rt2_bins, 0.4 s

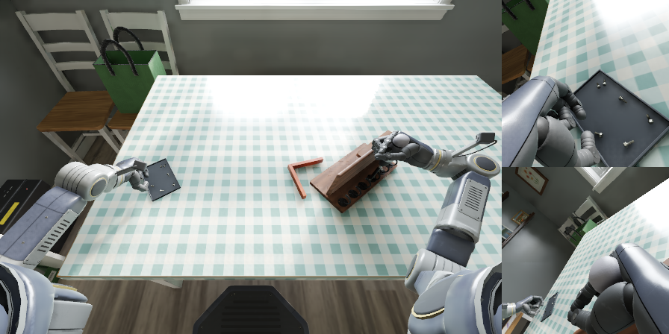R 479 -330 181, -20 98 -5, 98 21 2, 0, tips 16 21 124, 21 27 114, 7 41 75, -10 38 74, -22 37 73. L 473 335 29, 7 -17 -98, -96 -27 -2, 7, tips 17 -31 106, 18 -63 108, 6 -44 75, -9 -40 66, -21 -39 60. Base. Head 0 53. Camera 107 0 596, 60 0 -80, 0 -100 0

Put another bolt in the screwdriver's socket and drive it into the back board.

0 128 128 128 128 128 128 255 128 128 128 128 128 128 128 128 128 128 128 128 128 128 128 128 129 115 129 130 137 235 128 128 128 128 128 128 128 128 128 128 128 128 128 128 128 128 128 128 128 128
